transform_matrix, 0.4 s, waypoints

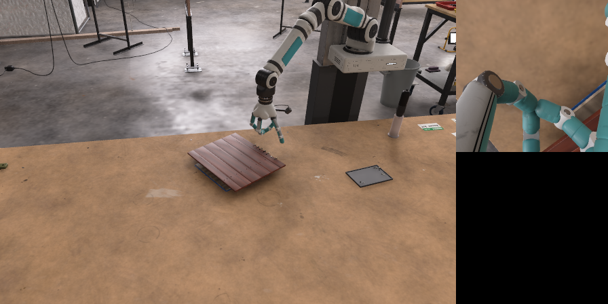R 421 -553 49, 0 2 -100, 26 -96 -2, 2, tips 0 -5 131, 100 -32 139, 7 9 132, -7 9 132, -99 -33 139. Base. Camera 1743 -894 864, -82 11 -56, 14 99 0
matrix: 0.965 0.262 0.003 0.421 0.262 -0.965 0.016 -0.553 0.007 -0.015 -1.000 0.049; gripper: 0.002; thumb: 0.000 -0.005 0.131; index: 0.100 -0.032 0.139; middle: 0.007 0.009 0.132; ring: -0.007 0.009 0.132; little: -0.099 -0.033 0.139
base: 0.000 0.000 0.000

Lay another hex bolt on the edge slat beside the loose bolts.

matrix: 0.886 0.457 0.075 0.467 0.463 -0.879 -0.112 -0.603 0.015 0.134 -0.991 0.070; gripper: 0.000; thumb: 0.000 -0.004 0.130; index: 0.099 -0.032 0.139; middle: 0.004 0.008 0.130; ring: -0.004 0.008 0.130; little: -0.099 -0.033 0.140
